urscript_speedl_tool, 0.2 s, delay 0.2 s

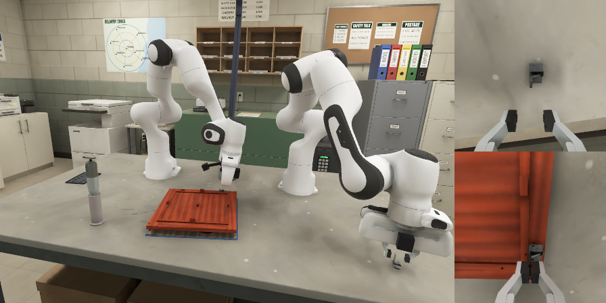R 0 423 1043, -16 99 0, 1 0 100, 2. L 471 434 610, 0 100 0, 90 0 -44, 33. Camera 494, 1 25 97, 100 -3 0

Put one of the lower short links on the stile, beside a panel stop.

speedl(in_tool([0.002, 0.000, 0.006, -0.02, -0.11, 0.00]), a=5) # right
rq_move(254) # right
speedl(in_tool([0.000, 0.000, 0.000, 0.00, 0.00, 0.00]), a=5) # left
rq_move(118) # left
